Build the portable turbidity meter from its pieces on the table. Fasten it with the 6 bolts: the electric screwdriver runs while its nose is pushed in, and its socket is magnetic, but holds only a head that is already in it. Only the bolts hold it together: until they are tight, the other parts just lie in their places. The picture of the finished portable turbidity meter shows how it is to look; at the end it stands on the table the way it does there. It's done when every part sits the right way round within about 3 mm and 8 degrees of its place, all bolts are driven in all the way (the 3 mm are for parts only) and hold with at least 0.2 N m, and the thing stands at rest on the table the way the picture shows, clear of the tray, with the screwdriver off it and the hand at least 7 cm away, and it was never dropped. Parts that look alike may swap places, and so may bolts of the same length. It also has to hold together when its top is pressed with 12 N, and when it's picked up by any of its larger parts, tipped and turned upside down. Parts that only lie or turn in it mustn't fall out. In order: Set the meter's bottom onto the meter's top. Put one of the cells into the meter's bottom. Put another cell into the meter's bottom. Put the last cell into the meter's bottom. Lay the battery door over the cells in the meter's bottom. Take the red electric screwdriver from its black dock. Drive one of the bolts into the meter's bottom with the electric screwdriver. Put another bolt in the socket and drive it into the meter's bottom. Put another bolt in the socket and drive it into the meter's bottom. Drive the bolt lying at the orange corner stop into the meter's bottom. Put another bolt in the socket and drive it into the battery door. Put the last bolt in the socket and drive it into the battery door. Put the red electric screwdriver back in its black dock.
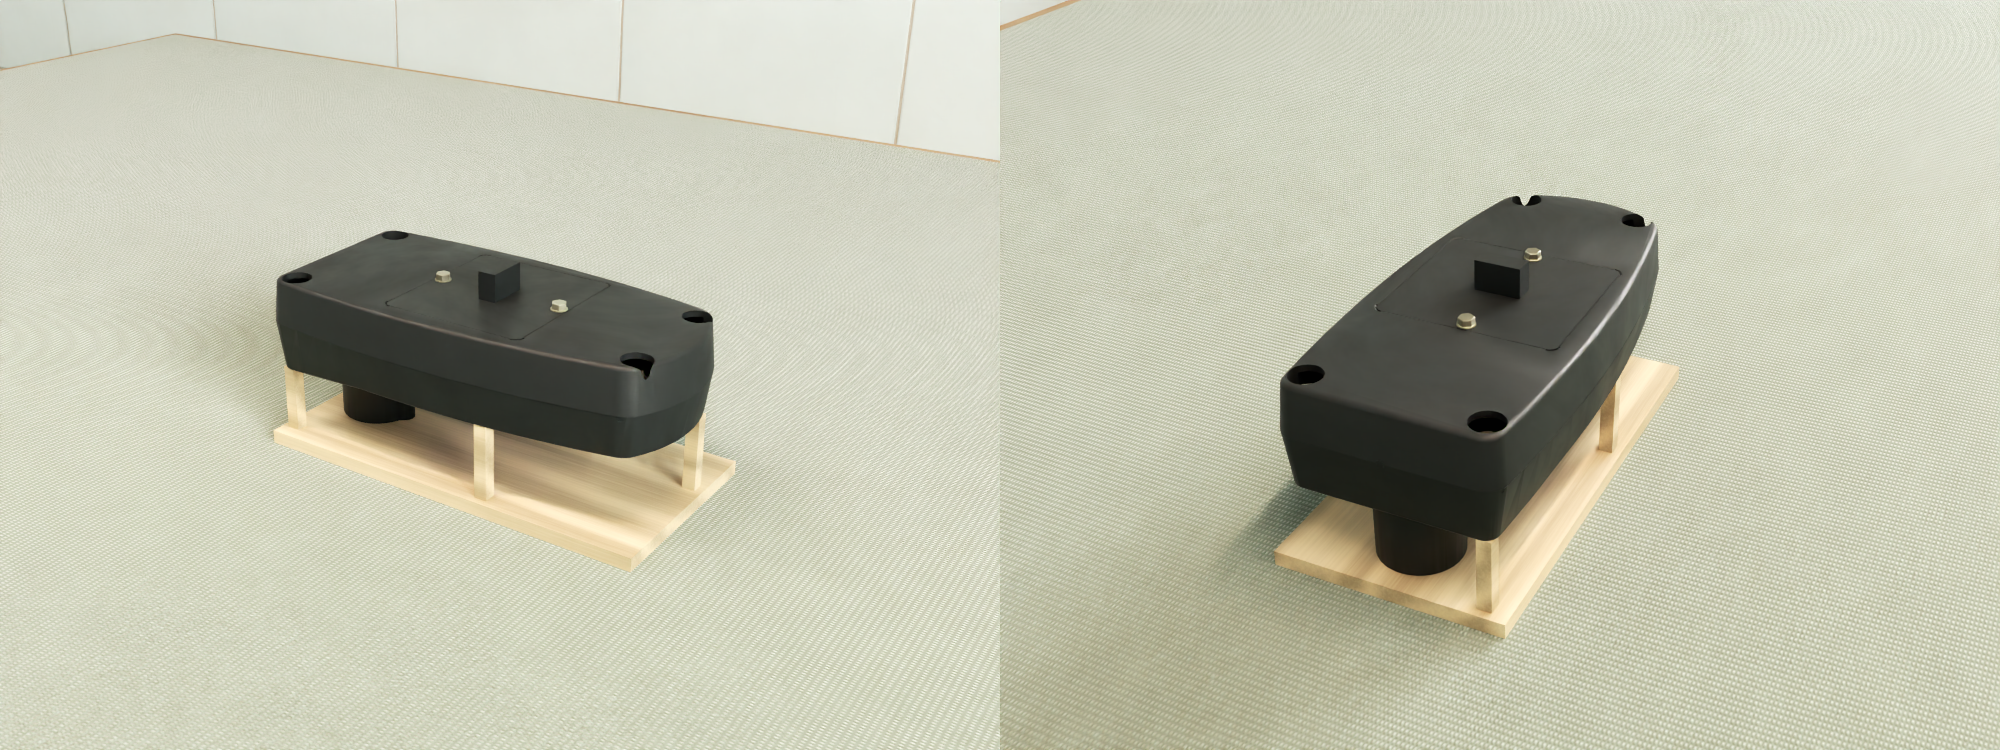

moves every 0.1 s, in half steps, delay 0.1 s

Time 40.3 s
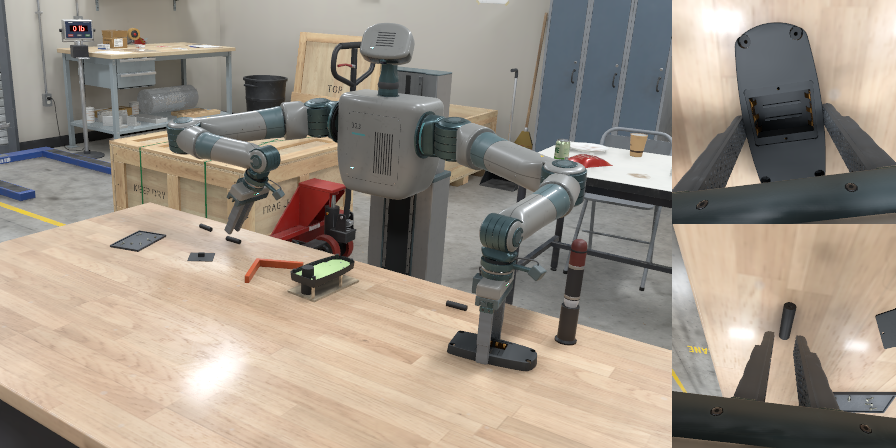C517 R429666759461588527442500418024e390602794 L588674594500600500456500410089e639597663

hold
hold
Re499488498 Le493576503
hold
hold
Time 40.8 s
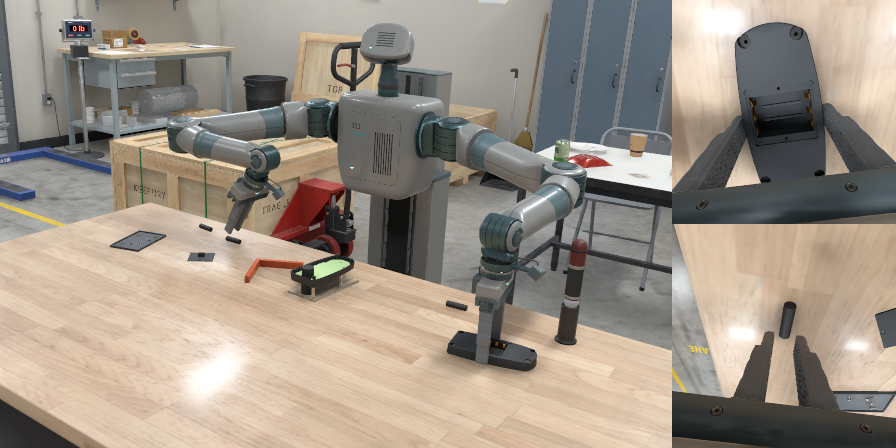C517 R429666759461588527442500418024e390601794 L588674594500600500455500411089e638601663

hold
hold
hold
hold
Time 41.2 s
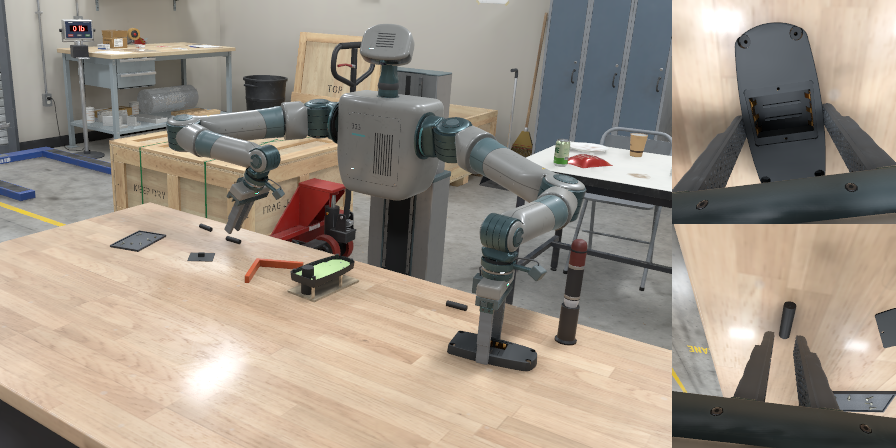C517 R429666759461588527442500418024e389600794 L588674594500600500456500410089e639606664

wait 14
R499498503500500500504 L499494503
R499498503502490493500e496478506 L501474502
R501496502505474485508e492452514 L499446503500498500500e496484495
R501494502508456476500e490424525 L488418513500492500500
R503490501509444469505e491408533 L470402528500482500500e493466494
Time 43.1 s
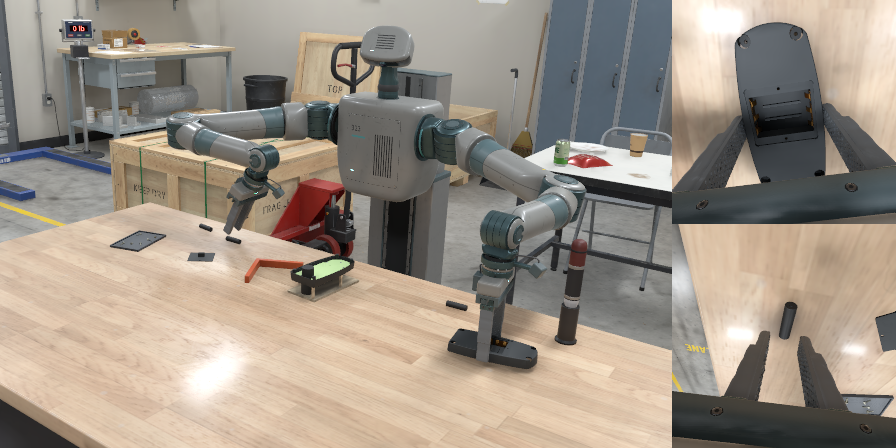C517 R429666759463589526449504414033e389594796 L588670594500600501456500410089e639604663

R503492501508436465500e489424545 L444418551499468498500
R503494501508432465506 L423446568500456500500e486500492
R502490499506428466500 L408464578500448500500
R501492502504428466505 L402476584500444500500
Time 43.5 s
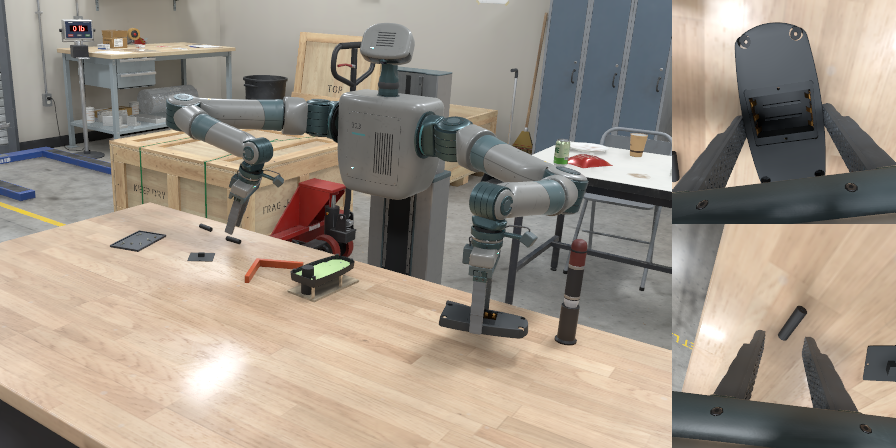C517 R429665759472594519485516402044e387585804 L579657602500600500474500403089e638601663

R500490500503426469500e489494566 L400480587500442500500
R502488499499426470506 L401480589501442502500e461508483
R504490500498424471500 L401480589503442501500
R504488500496424474506 L398480592503442501500
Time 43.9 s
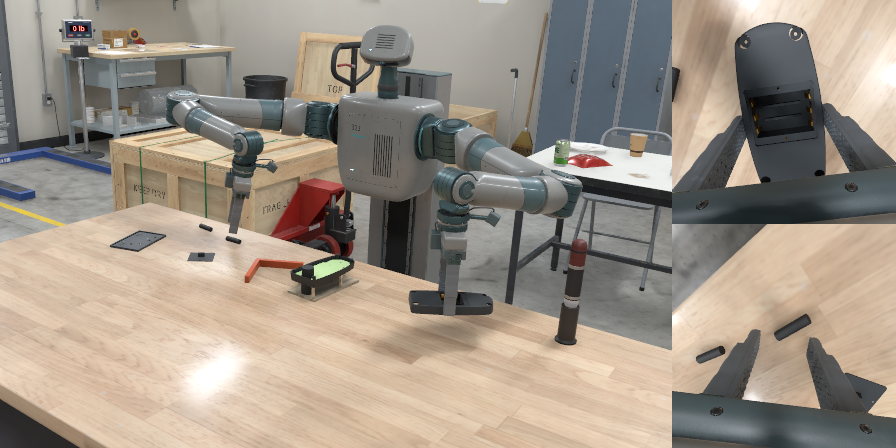C517 R430663759483598512529516406055e385583815 L563655616500600499506499400089e633603661

R503492501495424474500 L398484592503442501500
R502492499493426477503 L399484590500442500500
R502490499492434479500 L399480588500442500500e432490474
R504492500492444484500 L399480590500442500500
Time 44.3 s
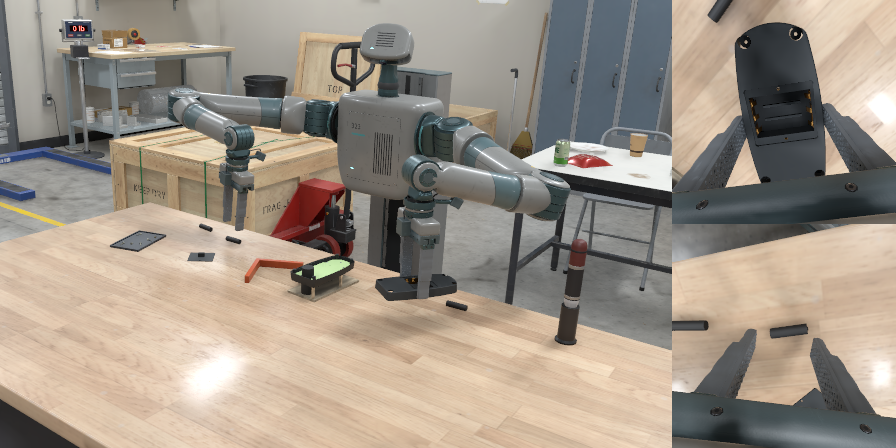C517 R430662758495600504567506426064e384585825 L546652630500600500538500408088e623603657

R503494501494462489500 L401480589501442502500e424474475
L404480590501442502500e423470478
L416482579501448502500
L430484565500456500500
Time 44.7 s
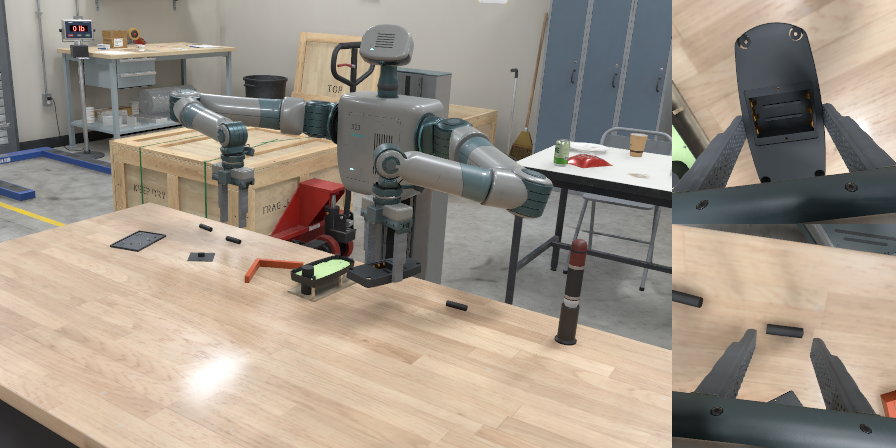C517 R430661758500600500581500442064e384586829 L530649644499600499566500425088e611599653

L455490545502470499500
hold
hold
hold
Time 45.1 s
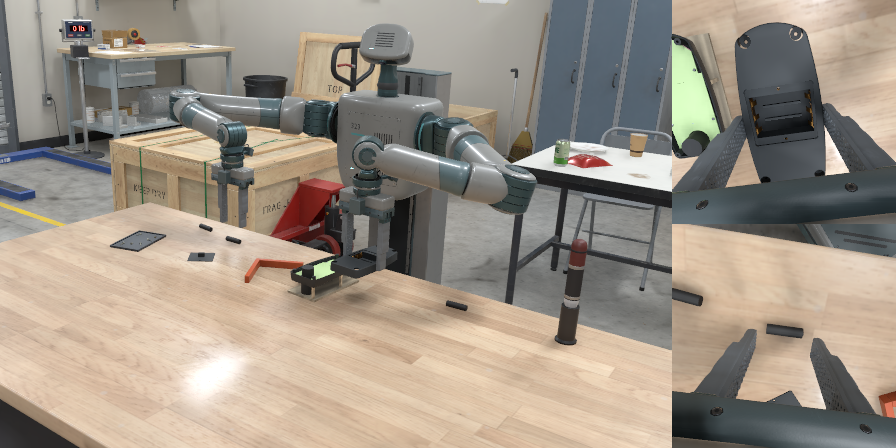C517 R430661758500600500581500442064e384585829 L522648651500600500577500437089e605598652

hold
hold
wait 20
R503504501 L494498507
R503522501 L481500522
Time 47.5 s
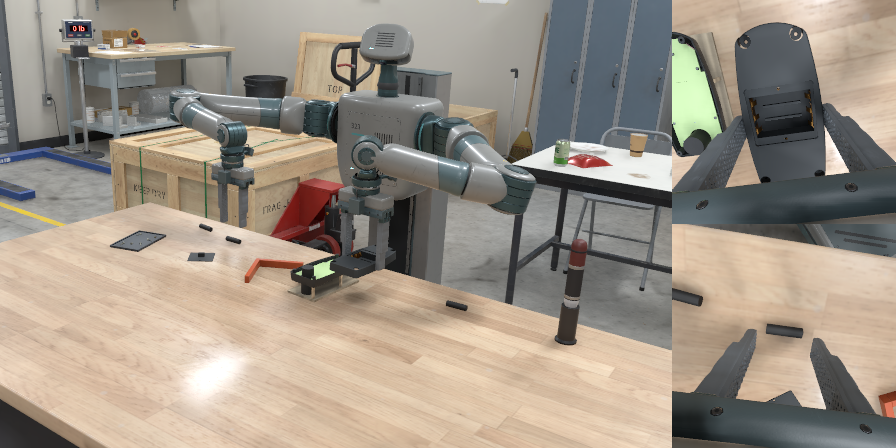C517 R430661758500600500581500442064e384586829 L522648651500600500578500437089e605598652

R503540501498498501500 L464502539
R500552500 L448506556
R501552502 L438506566
R500540500 L431508573499502503500
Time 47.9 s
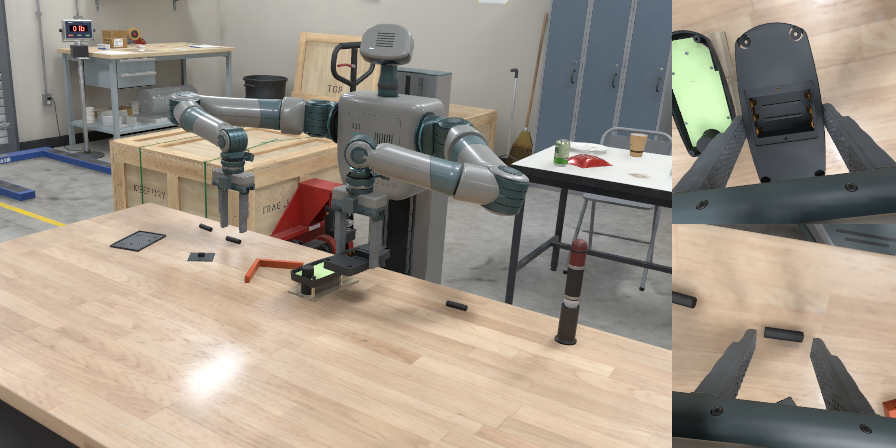C517 R430668758500600500582500442064e384590828 L516649657500600500578500437089e597599651

R501526502 L430508576
L429508578
R503504501 L434512574
L444522562
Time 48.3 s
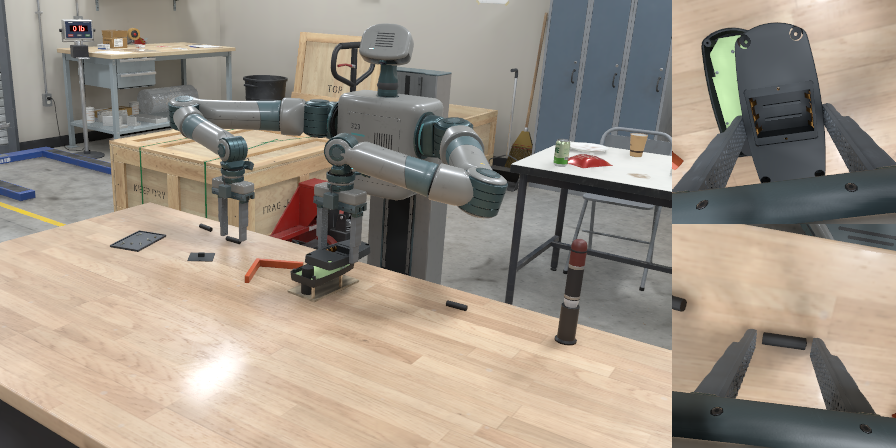C517 R430672758500600499582500442064e384591828 L504650670499600499577500436089e584601651

L459532545
L478540526
L492538512
L500532504
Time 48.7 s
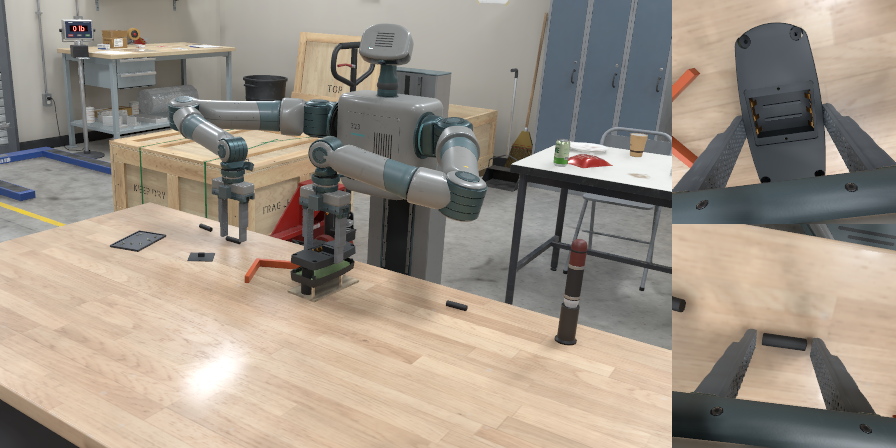C517 R430672758500600499582500442064e384592828 L498656677499600499577500436089e578605652

L503520501
L503510501
hold
hold
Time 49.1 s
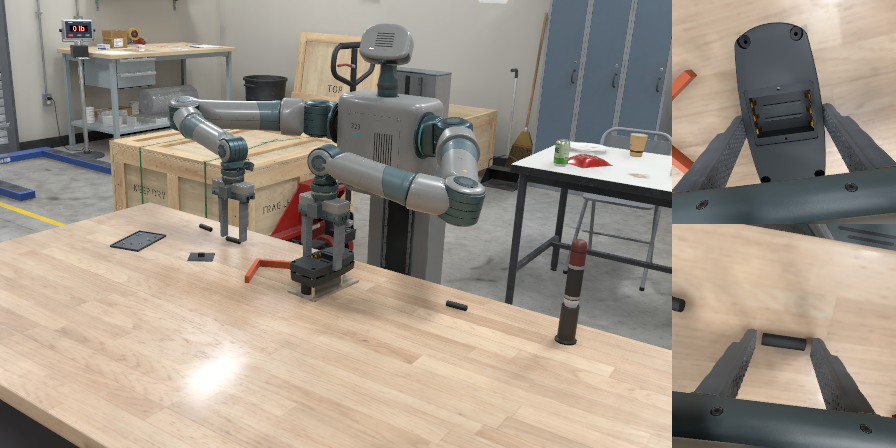C517 R430672758500600499582500442064e384592828 L498659677499600500577501436089e578606652

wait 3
L503500501
L503502501
L502502499
L502500499
hold
L504500499
hold
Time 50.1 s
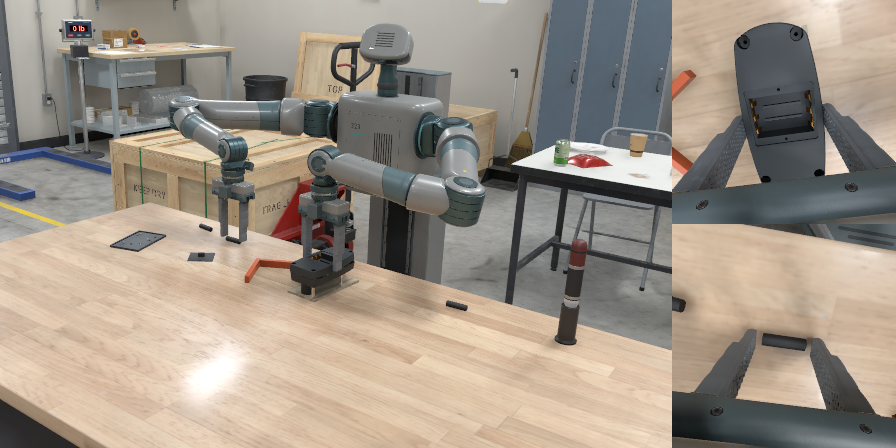C517 R430672758500600499582500442064e384592828 L498659677499600500577500436089e578607652

L504500500
hold
L503498503
L501500504
hold
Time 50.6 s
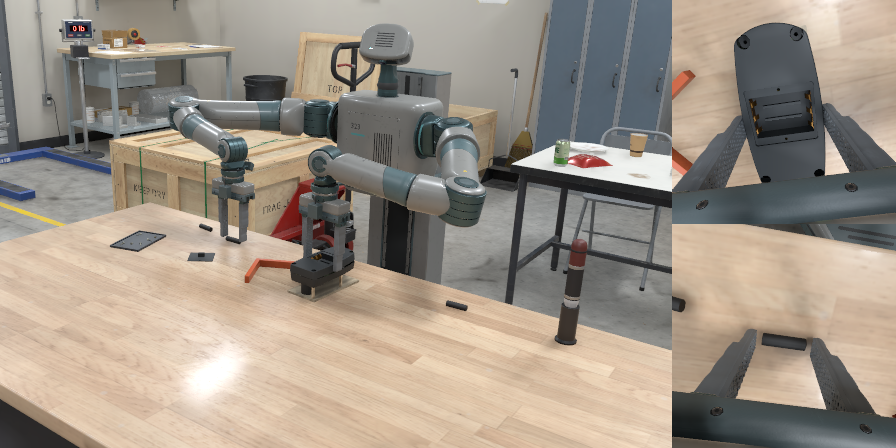C517 R430672758500600499582500442064e384592828 L498659677499600499577500436089e578607652

L499500503
L498498501
hold
L499500498
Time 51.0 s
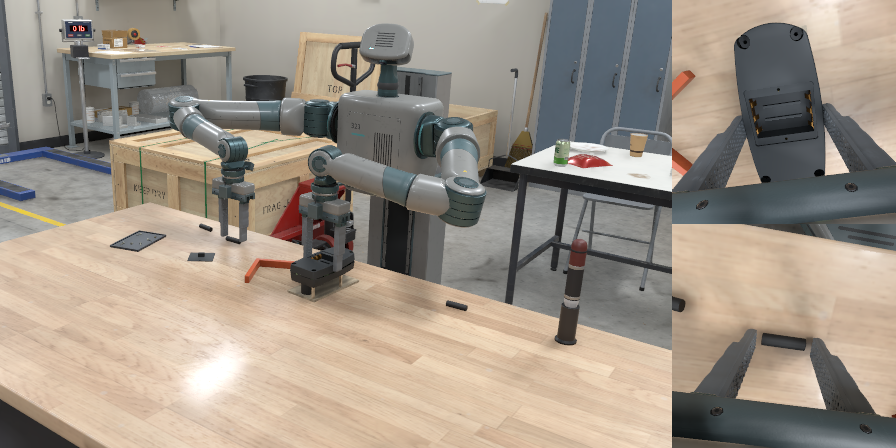C517 R431672758500600499582500442064e384592828 L498660677499600499577500436089e578607652

L501500497
L503500497
L504500499
L506500500
L505500502
hold
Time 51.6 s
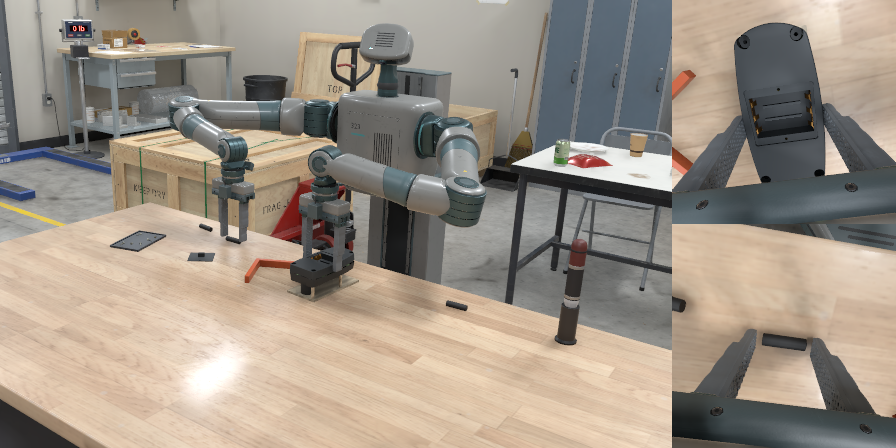C517 R430672758500600499582500442064e384592828 L498660677498600499577501436088e579607652

L501500504
L500500504
L499498503
L498498501
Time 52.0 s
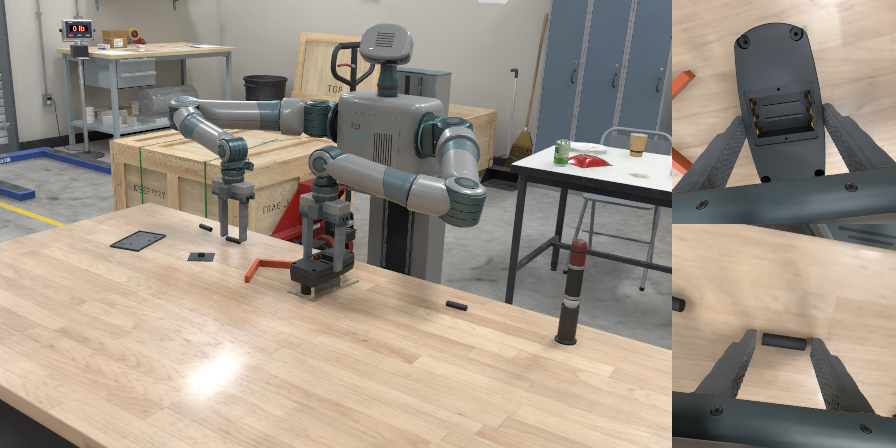C517 R430672758500600499582500442064e384592828 L498660677499600499577500437088e578607652

L499498498
L502500499
hold
L504502499
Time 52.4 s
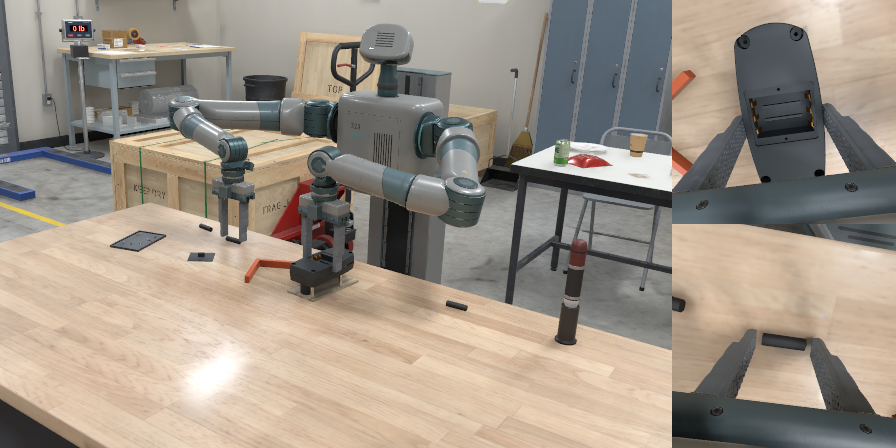C517 R430672758500600499582500442064e384592828 L498660677499600500577501436088e578607652

hold
hold
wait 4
Le492542507
hold
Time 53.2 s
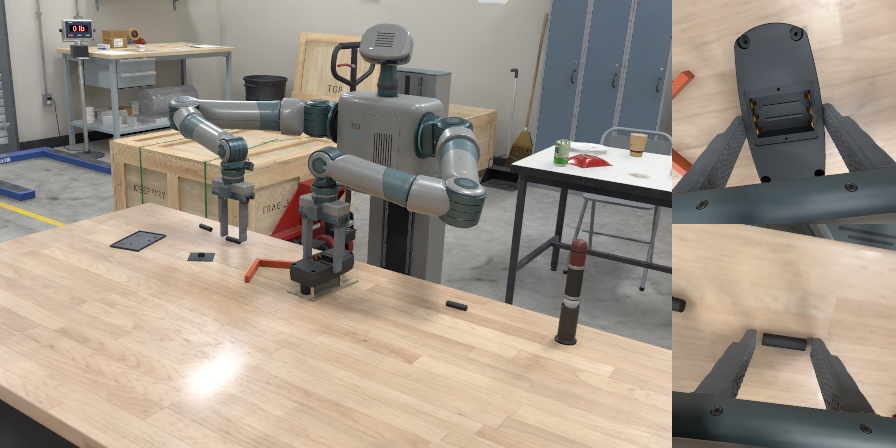C517 R430672758500600499582500442064e384592828 L498660677499600499577501436088e578608652

hold
hold
hold
hold
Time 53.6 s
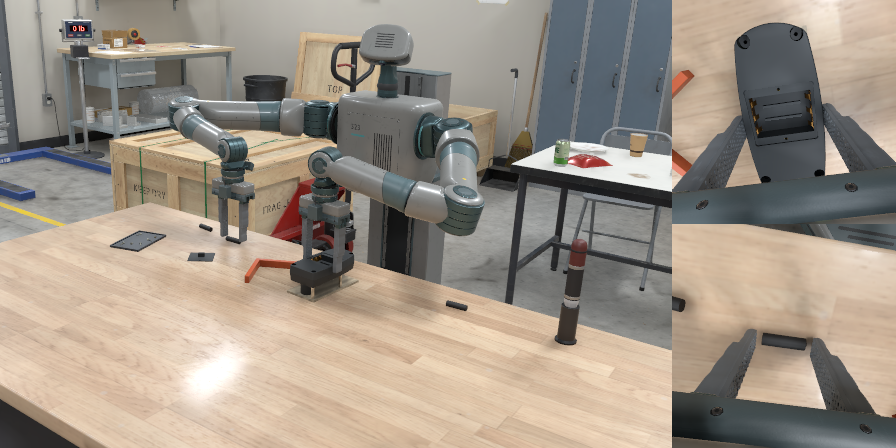C517 R430672758500600499582500442064e384592828 L498660677499600499577501436088e577612653

R501498502500500500480 L503498501500498500515
hold
L501496502
L501496502
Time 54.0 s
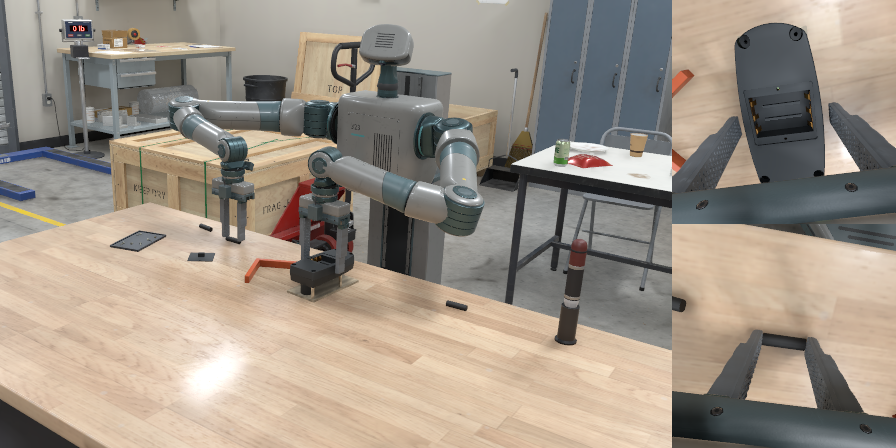C517 R430672758500600499582500442051e384592828 L498660677499600499578501437103e577612653

hold
R502498499500500500493
R502498499500500500504 L503498501
hold
R503498501
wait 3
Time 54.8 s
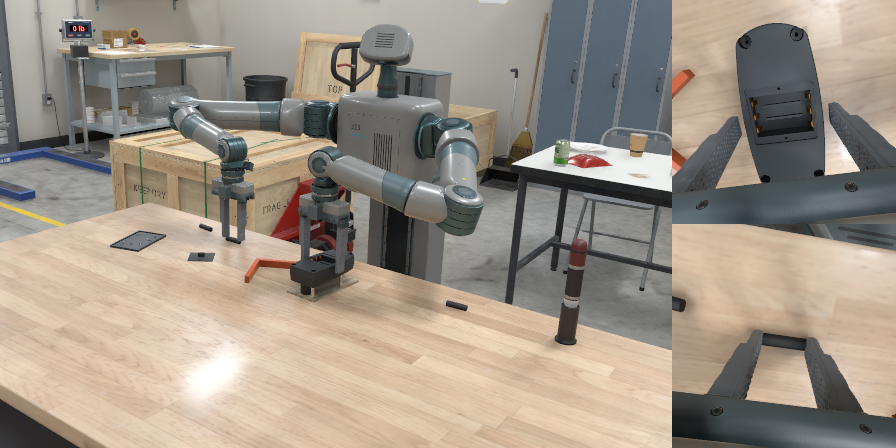C517 R430672758500600499582499442051e384592828 L498660677499600499578501437103e577612653

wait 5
Re501522502
hold
hold
hold
hold
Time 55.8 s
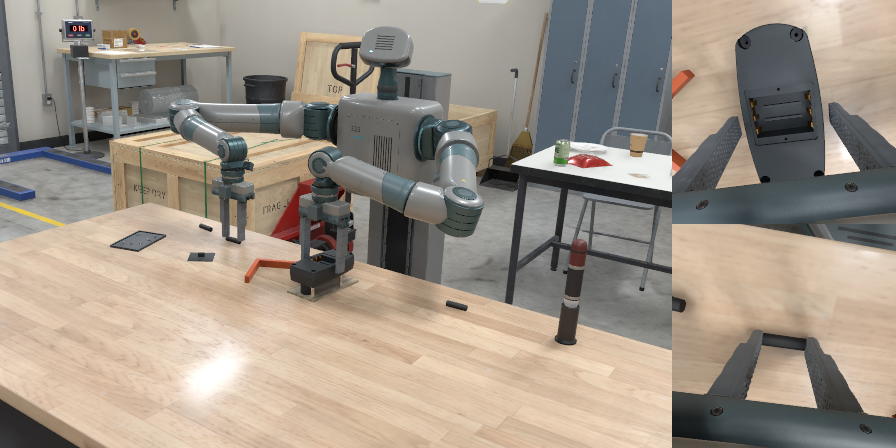C517 R430672758500600499582499442051e384594829 L498660677499600499578501437103e577613653

hold
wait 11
R503478501 L501478502e500474496
R502452499 L503452501500500500496e501434491
R513424489 L523430493e527398486
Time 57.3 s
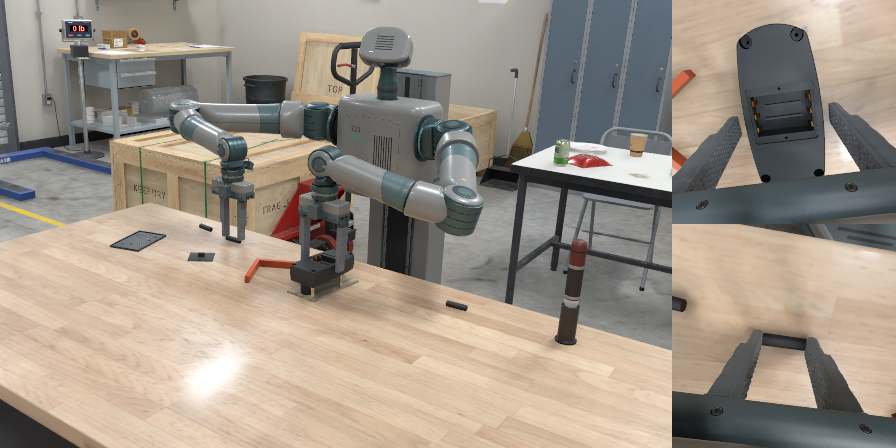C517 R430670758500600499582499442051e384593829 L498657677499600499578501437102e577609652

R526410473 L554426486500498500493e559400486
R550422451500502500500 L591444474
R569442427 L618472466503496501495
R584464412 L631494461502494499500
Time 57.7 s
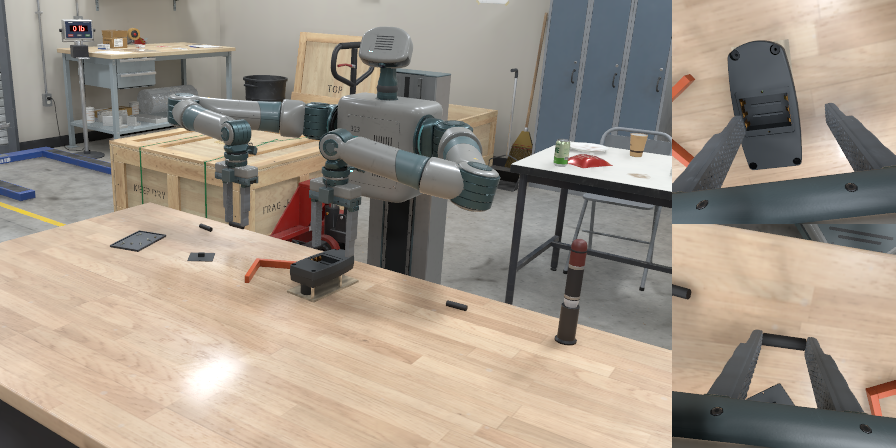C517 R438656749500600499581499442051e384587818 L512648672498600499579501438090e590596650

R590474404500502500500e529476350 L634506460502494499494
R592478403 L633508460500494500500
R591476401500504500500 L633510460500494500495e642502530
R591478401e552480361 L631512463499494498500
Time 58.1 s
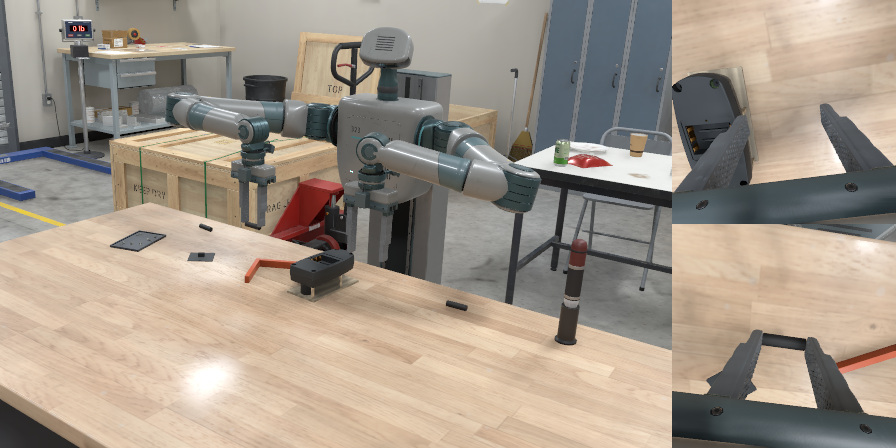C517 R453653733500600500580500440051e390583794 L533650665498600499581501441079e614597654

R590480399 L632512465499494498495
R588480400497502499500 L630510466
R588484405 L633512467500494500495
R586484405497504499500 L632510465500494500500
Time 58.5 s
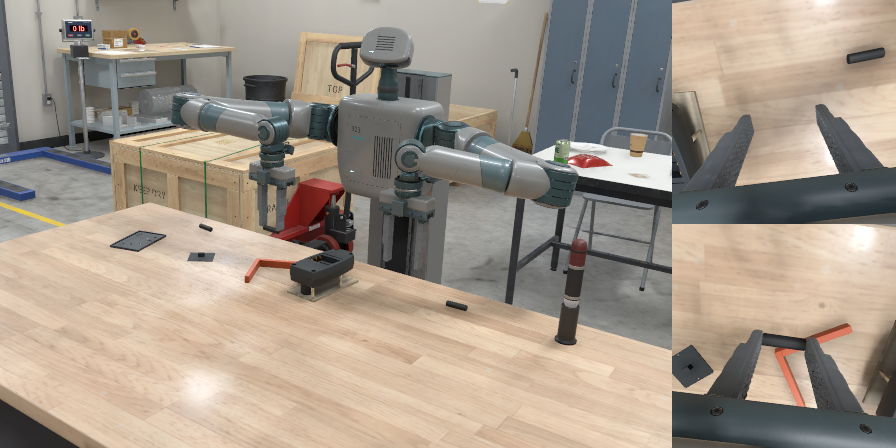C517 R465650719500600500580500439051e400580772 L552652660498600499582501443069e637596662

R584484406e576486396 L634510464500494500495
R583484404 L634514464499494498500
R585484403498502501500 L628520464
R585484402 L601532472499496498500
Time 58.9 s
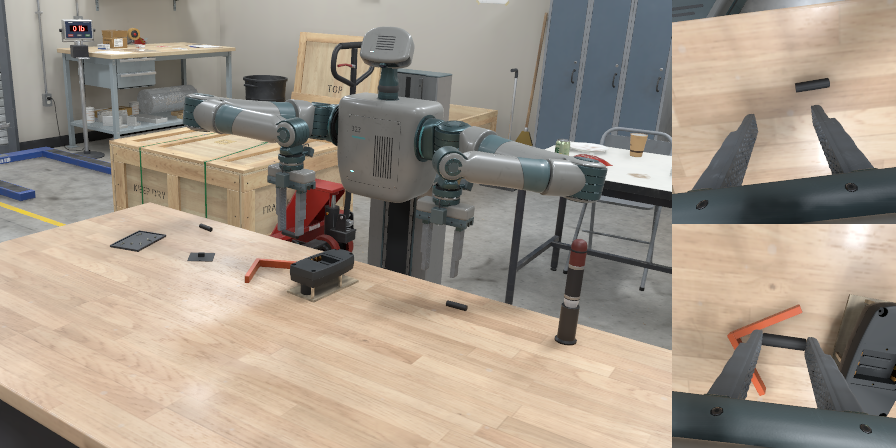C517 R479648702500600500579500438051e413578755 L574654654498600499584501446064e657596675

R585482402498504501500 L564542482
R585482402 L532538494
R584484406
R570498424496502500500
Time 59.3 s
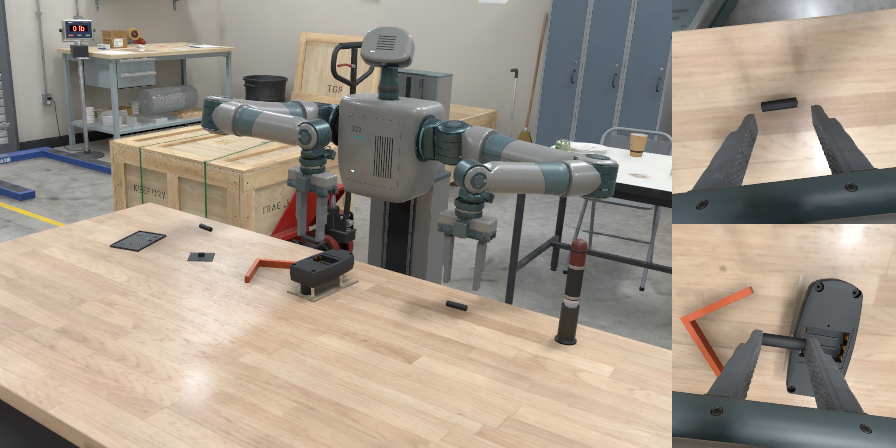C517 R493645686500600501578501437051e429577741 L582661651499600500584501447064e663596680

R549516449 L499500503
R524522474
R508516488
hold
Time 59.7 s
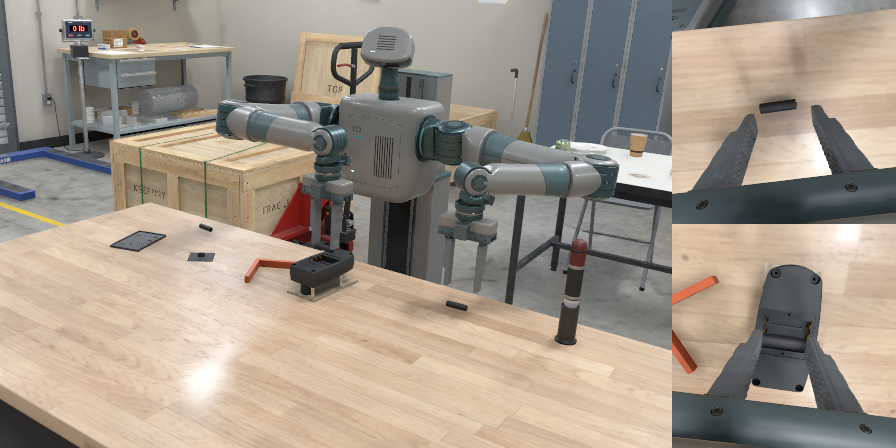C517 R499648679500600499577500436051e436579736 L582661651499600499584501447064e663596680

hold
hold
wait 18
R500500504 L499500503
R500512504 L496516506
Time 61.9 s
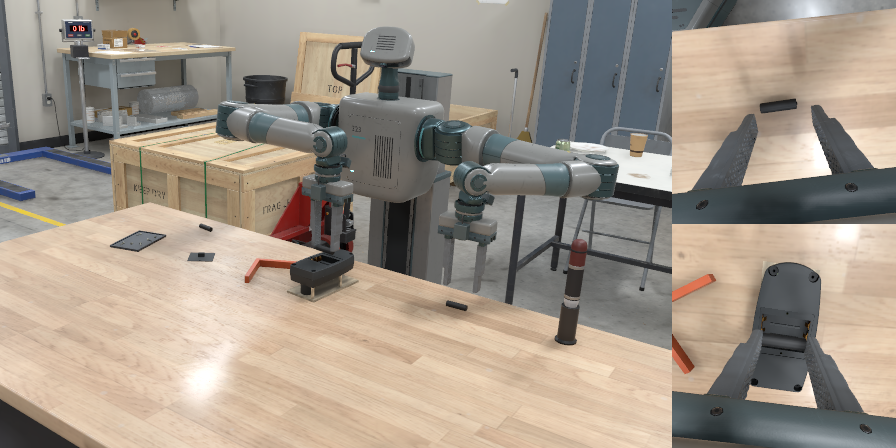C517 R500648679500600499577500436051e436579736 L582661651499600499585501447064e663596680

R500524504499500498500 L492534507
R499534503 L490548508
R499538503 L490552508
R499530503497500499500 L494544507
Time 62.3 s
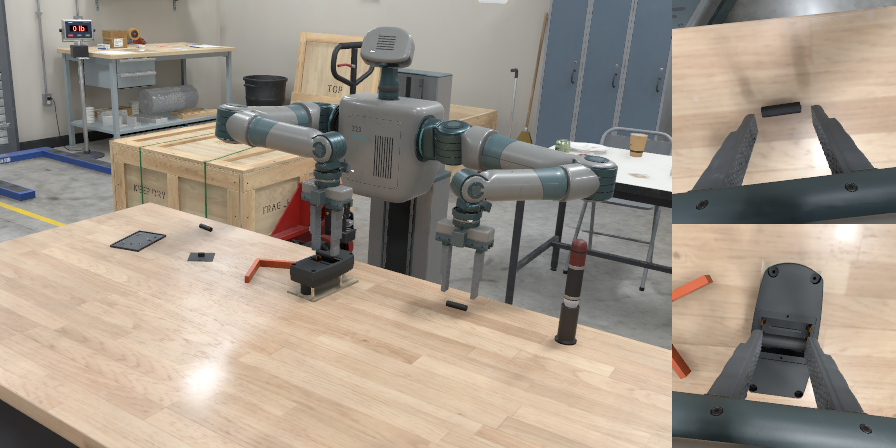C517 R499653679500600499577499436051e436582736 L581668652499600499585500447064e662597679

R499520503 L498530505500500500500
R499510503 L500516504
R499504503500500500514
R499500503500500500507
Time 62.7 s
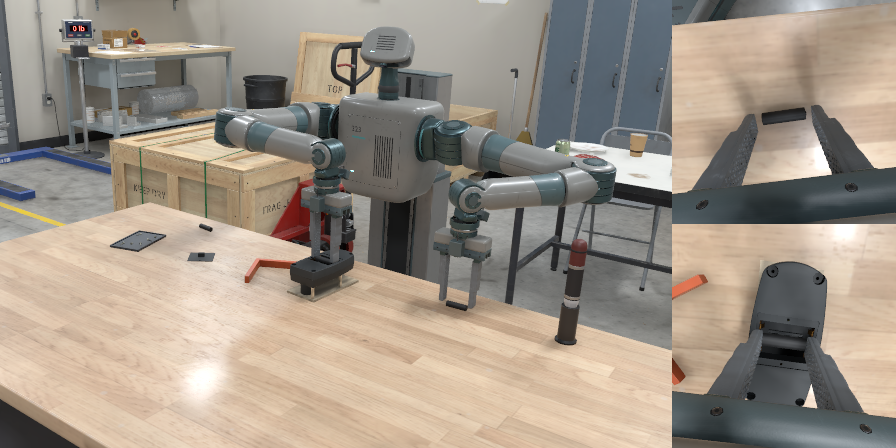C517 R499656679501600498577498437051e435584736 L581672652499600500585500447064e661598679

hold
hold
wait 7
Re503516497 Le497522499
hold
